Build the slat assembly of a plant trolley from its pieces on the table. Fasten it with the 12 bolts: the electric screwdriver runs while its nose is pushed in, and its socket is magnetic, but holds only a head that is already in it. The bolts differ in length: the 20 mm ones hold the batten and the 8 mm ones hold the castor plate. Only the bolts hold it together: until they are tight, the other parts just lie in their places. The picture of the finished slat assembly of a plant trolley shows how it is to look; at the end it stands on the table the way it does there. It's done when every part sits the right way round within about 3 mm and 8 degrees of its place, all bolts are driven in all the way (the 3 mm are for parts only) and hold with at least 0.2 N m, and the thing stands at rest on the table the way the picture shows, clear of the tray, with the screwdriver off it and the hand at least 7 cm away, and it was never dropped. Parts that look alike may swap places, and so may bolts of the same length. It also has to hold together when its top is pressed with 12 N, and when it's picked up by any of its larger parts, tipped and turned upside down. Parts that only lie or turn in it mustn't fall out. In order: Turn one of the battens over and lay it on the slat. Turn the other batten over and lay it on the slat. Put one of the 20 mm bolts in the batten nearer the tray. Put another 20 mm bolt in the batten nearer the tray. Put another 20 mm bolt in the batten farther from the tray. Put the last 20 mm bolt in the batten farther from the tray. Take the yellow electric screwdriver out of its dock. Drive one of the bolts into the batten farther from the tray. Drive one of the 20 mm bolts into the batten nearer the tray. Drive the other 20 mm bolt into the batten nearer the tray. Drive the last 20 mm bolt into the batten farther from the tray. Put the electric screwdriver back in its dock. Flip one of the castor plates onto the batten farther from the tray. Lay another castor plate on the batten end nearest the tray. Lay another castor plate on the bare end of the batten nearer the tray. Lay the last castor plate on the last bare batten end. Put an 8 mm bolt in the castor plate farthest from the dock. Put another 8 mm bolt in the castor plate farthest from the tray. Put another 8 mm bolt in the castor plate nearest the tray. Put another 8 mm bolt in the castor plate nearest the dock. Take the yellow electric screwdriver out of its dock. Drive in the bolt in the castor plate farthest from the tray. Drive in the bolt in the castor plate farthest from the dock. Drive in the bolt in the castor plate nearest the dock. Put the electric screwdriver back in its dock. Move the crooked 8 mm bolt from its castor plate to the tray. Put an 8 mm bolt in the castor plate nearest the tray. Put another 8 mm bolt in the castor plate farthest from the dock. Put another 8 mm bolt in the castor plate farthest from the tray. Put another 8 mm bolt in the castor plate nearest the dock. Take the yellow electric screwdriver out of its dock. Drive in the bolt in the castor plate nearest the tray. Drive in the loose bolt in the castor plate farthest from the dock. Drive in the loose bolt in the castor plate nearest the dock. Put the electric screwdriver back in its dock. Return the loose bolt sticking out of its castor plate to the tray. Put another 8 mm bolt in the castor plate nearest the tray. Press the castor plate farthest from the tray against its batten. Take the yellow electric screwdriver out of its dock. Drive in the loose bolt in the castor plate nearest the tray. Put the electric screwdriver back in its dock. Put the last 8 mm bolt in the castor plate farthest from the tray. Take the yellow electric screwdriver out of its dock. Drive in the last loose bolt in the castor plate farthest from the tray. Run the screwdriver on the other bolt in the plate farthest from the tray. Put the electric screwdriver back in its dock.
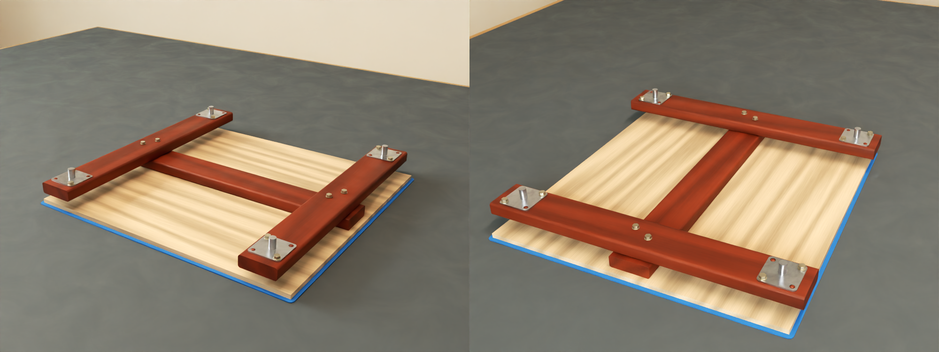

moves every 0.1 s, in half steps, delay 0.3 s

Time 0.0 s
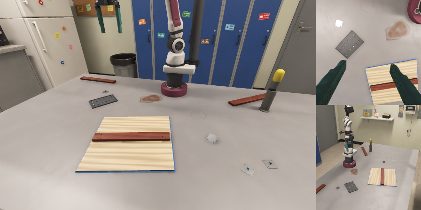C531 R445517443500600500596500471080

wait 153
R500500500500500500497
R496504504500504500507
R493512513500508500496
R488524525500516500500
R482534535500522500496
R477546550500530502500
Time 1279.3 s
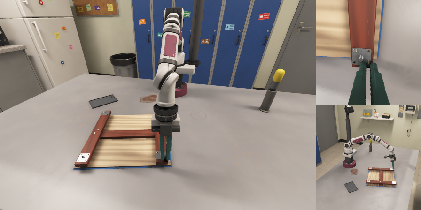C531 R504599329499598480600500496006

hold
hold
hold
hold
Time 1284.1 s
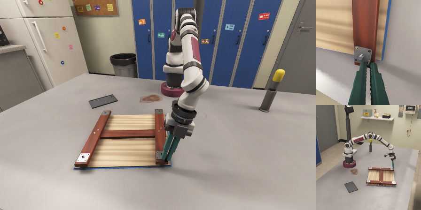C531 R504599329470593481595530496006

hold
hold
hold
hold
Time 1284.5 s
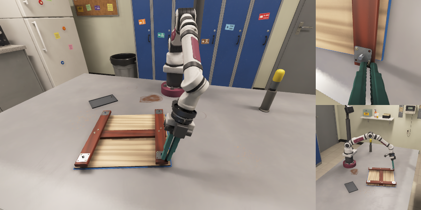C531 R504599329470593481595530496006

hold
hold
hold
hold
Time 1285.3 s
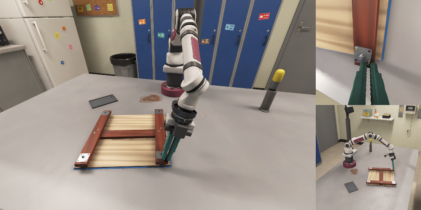C531 R504599329470593481595530496006

hold
hold
hold
hold
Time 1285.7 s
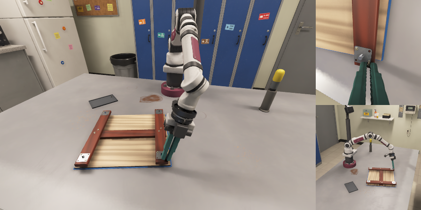C531 R504599329470593481595530496006

hold
hold
hold
hold
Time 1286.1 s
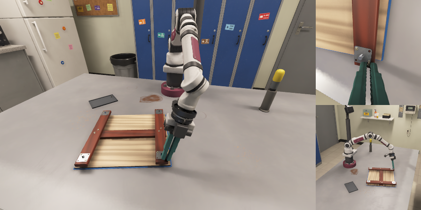C531 R504599329470593481595530496006

hold
hold
hold
hold
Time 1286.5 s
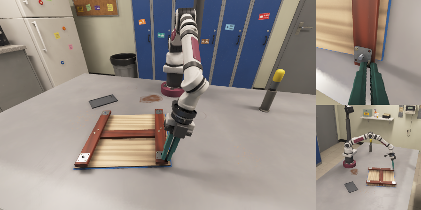C531 R504599329470593481595530496006

hold
hold
hold
hold
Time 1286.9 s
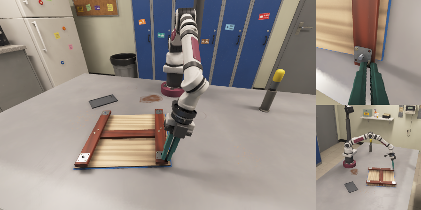C531 R504599329470593481595530496006

hold
hold
hold
hold
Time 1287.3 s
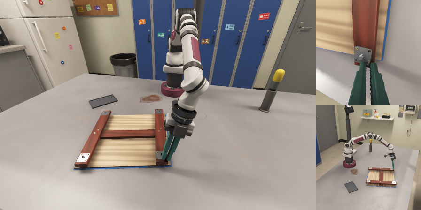C531 R504599329470593481595530496006

R500498500500500502500
R500498500500500506500
R500498500501500510500
R500498502501500514500
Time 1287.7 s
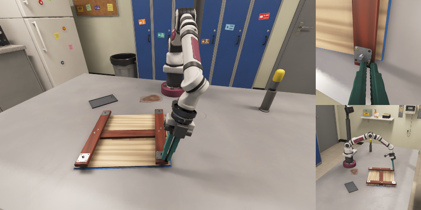C531 R504599329470593481595530496006

R500500502501500516500
R502500502499500518500
R500500500499500518500
R502500500501500516500
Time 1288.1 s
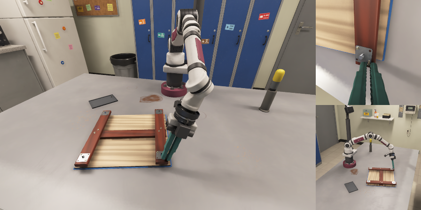C531 R504598329463591482593537497006

R500500500501500516500
R500502500499500518500
R500502500499500518500
R500500498501500516500
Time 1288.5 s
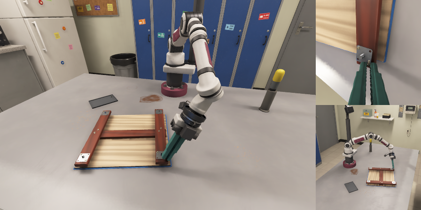C531 R504598329451585482587549497006

R500500498501500512500
hold
R500500500500500504500
R502500500500500502500
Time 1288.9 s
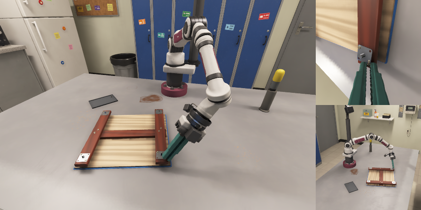C531 R504598329441579482580560497006

hold
hold
hold
hold
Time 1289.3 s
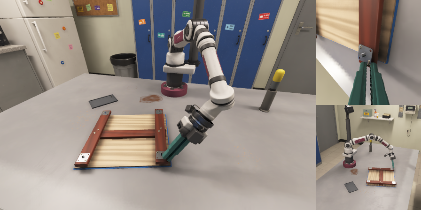C531 R505598329439577482579562497006

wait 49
R500498500
R500496500
R500494500
hold
R498496500
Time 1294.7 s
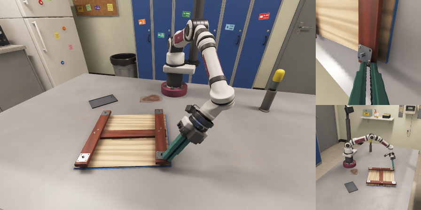C531 R505598329439577482579562497006

R500496500
R500496500
hold
R500498500
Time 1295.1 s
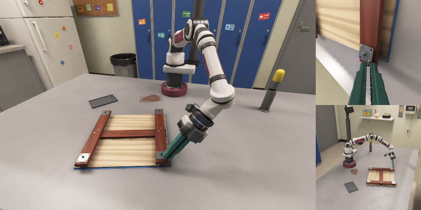C531 R504597329439577482579561497006

hold
hold
R498500500
hold
hold
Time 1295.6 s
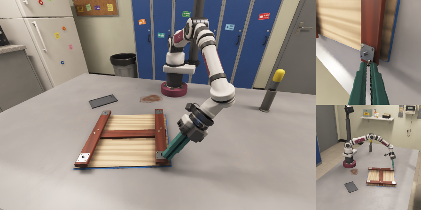C531 R505597329439577482579562497006

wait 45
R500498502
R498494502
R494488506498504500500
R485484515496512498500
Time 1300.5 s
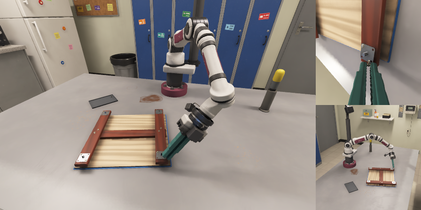C531 R504597329439577482579562497006

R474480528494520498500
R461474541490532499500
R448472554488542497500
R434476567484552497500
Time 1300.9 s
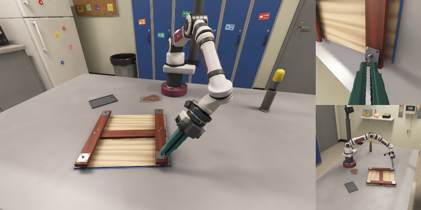C531 R502594331439577484579561491006

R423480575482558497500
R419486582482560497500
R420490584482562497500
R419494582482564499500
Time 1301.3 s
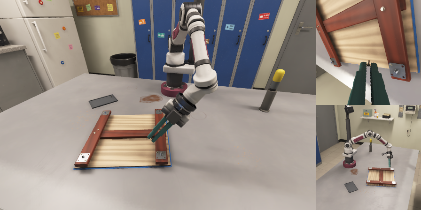C531 R490589343437577495572556460007

R421496582482564497500
R426498583480562497500
R428500583480562497500
R429500581482562497500
